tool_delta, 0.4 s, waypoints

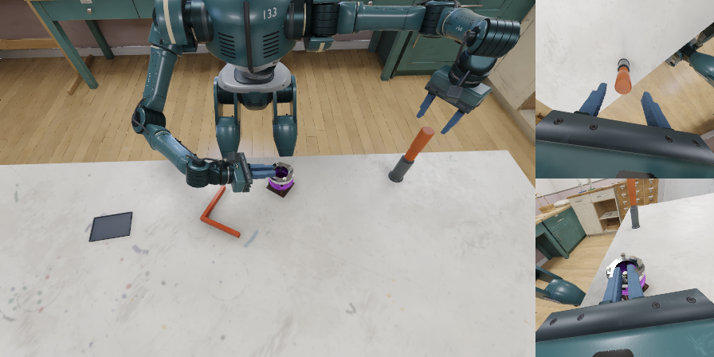R 0 624 447, 92 31 25, 28 -3 -96, 11. L 420 469 492, -1 100 0, -59 0 80, 61. Base. Camera 724, -1 83 56, 100 1 0

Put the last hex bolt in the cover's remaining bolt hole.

R494500499500513500489 L500500500
